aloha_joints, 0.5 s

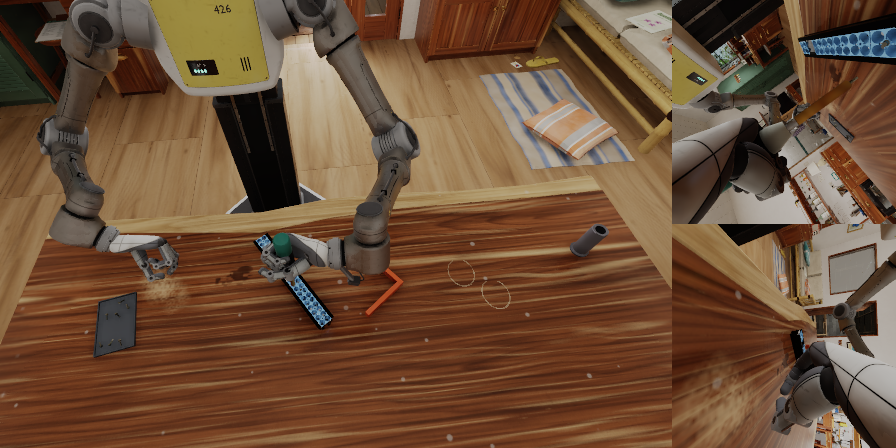R joints 4 43 -19 119 79 -61 -104, 514 -208 59, 62 31 -72, -46 89 -2, 0, tips 18 40 122, 19 62 124, 7 47 80, -11 43 71. L joints 29 32 -17 93 121 -71 -159, 630 68 224, 53 -85 -4, 85 53 4, 0, tips 22 -63 116, 22 -40 74, 6 -39 73, -10 -35 67. Torso joints 765. Base. Camera 954 203 869, -56 4 -83, 11 99 -2
[0.512, 0.566, -0.300, 1.620, 2.105, -1.242, -2.770, 0.00, 0.022, -0.063, 0.116, 0.022, -0.040, 0.074, 0.006, -0.039, 0.073, -0.010, -0.035, 0.067, 0.070, 0.750, -0.330, 2.081, 1.380, -1.067, -1.817, 0.00, 0.018, 0.040, 0.122, 0.019, 0.062, 0.124, 0.007, 0.047, 0.080, -0.011, 0.043, 0.071, 0.765, 0.000, 0.000, 0.000]

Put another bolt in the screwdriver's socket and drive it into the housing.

[0.509, 0.573, -0.274, 1.492, 2.130, -1.313, -2.868, 0.00, 0.024, -0.071, 0.111, 0.022, -0.047, 0.061, 0.007, -0.050, 0.064, -0.010, -0.044, 0.058, 0.331, 0.824, -0.433, 1.873, 1.501, -1.356, -1.669, 0.00, 0.018, 0.040, 0.122, 0.019, 0.061, 0.124, 0.006, 0.047, 0.080, -0.011, 0.044, 0.070, 0.765, 0.000, 0.000, 0.000]
